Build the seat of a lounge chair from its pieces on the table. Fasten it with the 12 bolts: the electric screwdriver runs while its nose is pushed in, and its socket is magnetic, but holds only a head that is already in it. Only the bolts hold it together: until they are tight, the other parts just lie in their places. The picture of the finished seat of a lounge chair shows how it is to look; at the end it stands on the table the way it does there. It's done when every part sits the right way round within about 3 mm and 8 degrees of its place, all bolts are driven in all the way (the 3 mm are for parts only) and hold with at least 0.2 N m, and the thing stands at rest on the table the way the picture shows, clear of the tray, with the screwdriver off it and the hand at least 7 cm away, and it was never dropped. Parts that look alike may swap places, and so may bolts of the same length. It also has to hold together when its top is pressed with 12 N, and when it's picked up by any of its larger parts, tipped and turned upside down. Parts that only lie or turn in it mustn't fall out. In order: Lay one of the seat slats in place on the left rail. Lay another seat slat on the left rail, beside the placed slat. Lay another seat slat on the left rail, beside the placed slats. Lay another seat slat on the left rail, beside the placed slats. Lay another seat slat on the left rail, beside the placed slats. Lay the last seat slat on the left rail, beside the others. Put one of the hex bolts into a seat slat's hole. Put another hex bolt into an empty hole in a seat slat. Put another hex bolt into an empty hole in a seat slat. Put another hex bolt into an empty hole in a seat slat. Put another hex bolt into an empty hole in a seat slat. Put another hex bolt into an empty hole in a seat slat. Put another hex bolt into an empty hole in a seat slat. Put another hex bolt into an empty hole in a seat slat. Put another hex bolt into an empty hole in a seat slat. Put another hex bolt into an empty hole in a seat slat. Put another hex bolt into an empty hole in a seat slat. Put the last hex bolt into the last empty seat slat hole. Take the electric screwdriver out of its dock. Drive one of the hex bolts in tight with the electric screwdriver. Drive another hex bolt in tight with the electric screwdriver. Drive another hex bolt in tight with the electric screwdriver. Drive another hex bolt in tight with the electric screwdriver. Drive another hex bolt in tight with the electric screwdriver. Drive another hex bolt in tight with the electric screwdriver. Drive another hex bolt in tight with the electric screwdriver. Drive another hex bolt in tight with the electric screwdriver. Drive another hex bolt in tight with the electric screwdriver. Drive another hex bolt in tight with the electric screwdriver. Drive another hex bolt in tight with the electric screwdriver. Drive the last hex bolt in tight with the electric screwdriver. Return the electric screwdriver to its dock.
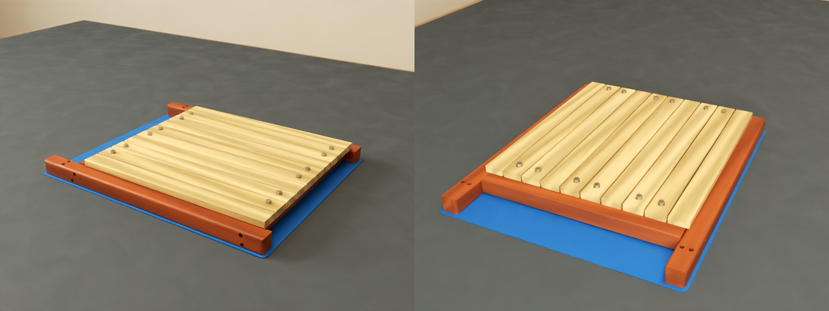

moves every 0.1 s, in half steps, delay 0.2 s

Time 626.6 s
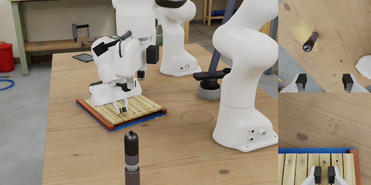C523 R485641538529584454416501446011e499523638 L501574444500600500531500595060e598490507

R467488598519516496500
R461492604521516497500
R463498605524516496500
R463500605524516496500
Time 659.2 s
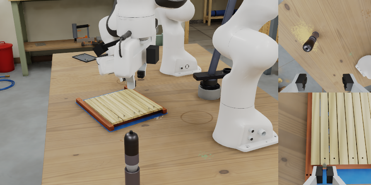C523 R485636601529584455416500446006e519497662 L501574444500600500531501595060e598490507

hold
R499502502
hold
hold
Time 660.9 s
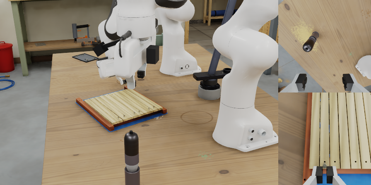C523 R485639601530583454416500446006e517498661 L501574444500600500531500595060e598490507

R499520502
R497516501
R498510499
R500506500
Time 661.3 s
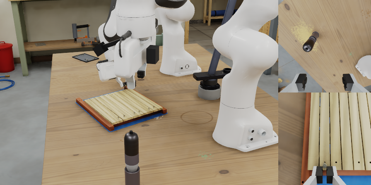C523 R485642601530583454416500445006e513500659 L501574444500600500531500595060e598490507

R502504501
R502506501
R500506500
R500504500
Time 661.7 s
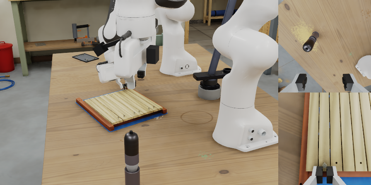C523 R485644601530583454416500446006e512501659 L501574444500600500531500595060e598490507

R500502500
hold
hold
hold
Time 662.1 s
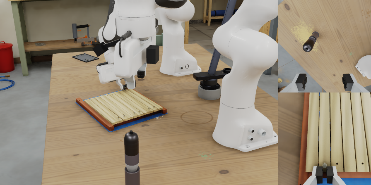C523 R485645601530583454416500446006e511502658 L501574444500600500531500595060e598490507

R500500500500500500514
R500500500500500500505
hold
hold
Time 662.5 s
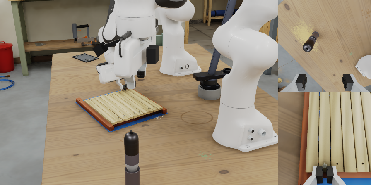C523 R485645601530583454416500446006e511502658 L501574444500600500531500595060e598490507

hold
hold
hold
hold
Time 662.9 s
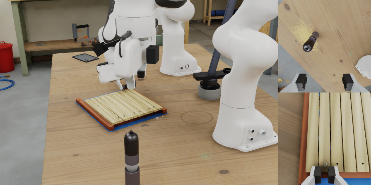C523 R485645601530583454416500446011e511502658 L501574444500600500531500595060e598490507

hold
hold
hold
hold
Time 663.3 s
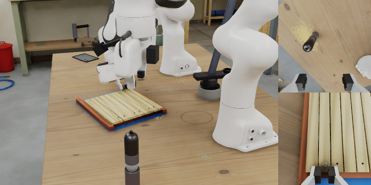C523 R485645601530583454416500446011e511502658 L501574444500600500531500595060e598490507

hold
hold
hold
hold
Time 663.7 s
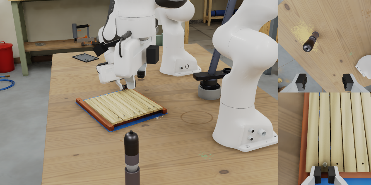C523 R485645601530583454416500446011e511502658 L501574444500600500531500595060e598490507

hold
hold
hold
hold
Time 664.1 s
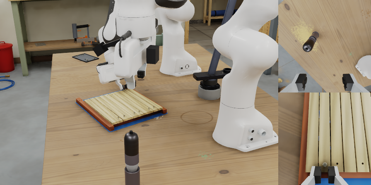C523 R485645601530583454416500446011e511502658 L501574444500600500531500595060e598490507

hold
hold
hold
hold
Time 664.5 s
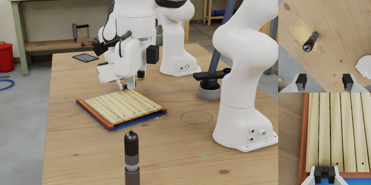C523 R485645601530583454416500446011e511502658 L501574444500600500531500595060e598490507

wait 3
R500498500
R498490499
R497480505503502499500
R492468516507504500500
R482466538514510500500
R466474566524514499500
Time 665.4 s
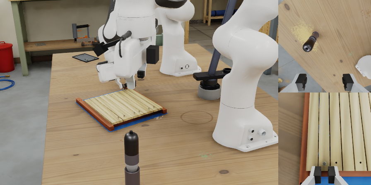C523 R485643602530584454416500446011e513500659 L501574444500600500531500595060e598490507

R457486591530518498500
R452494600530520498500
R452498600531520501500
R452502600532520499500
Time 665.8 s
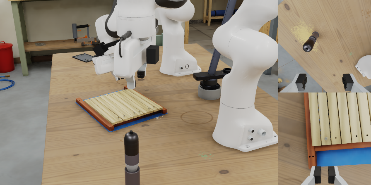C523 R479637614527590465411509455011e519496665 L501574444500600500531500595060e598490507

R452502600532520499500
R452502603532522499500
R453500601533520500500
R452502603533520500500
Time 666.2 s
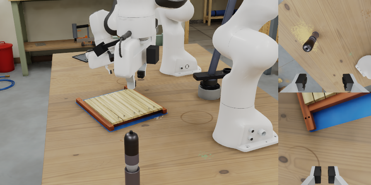C523 R468637635523595481406518472011e519495670 L501574444500600500531500595060e598490507

R451504601532520499500
R452504600532520499500
R454504596532520499500
R456504598532520502500
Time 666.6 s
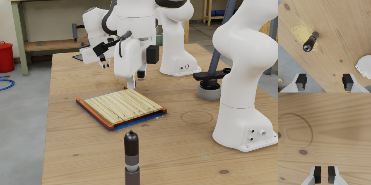C523 R458637656523597500403523491011e516495674 L501574444500600500531500595060e598490507

R454502599533520500500
R453500601532520499500
R452500600532520499500
R454500599532520499500
